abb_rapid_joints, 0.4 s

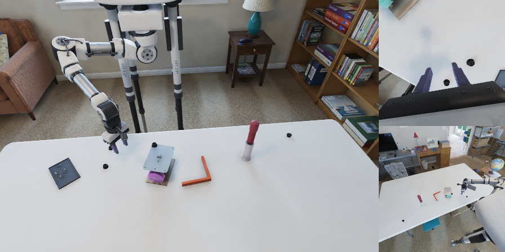R joints 76 103 -109 121 -87 67 -10, 622 -138 75, -1 1 -100, 79 -61 -1, 48. Torso joints 648. Base. Camera 1331 127 851, -72 6 -69, 9 100 -1
MoveAbsJ [76.4,103.3,-109.5,121.1,-87.4,66.7,-10.3], vmax, fine, tool0;
g_MoveTo 48.4;
Set_torso [648.3];
Set_base [0.0,0.0,0.0];

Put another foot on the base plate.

MoveAbsJ [76.0,99.9,-112.1,108.1,-86.6,66.2,-19.5], vmax, fine, tool0;
Set_base [0.0,0.2,0.0];
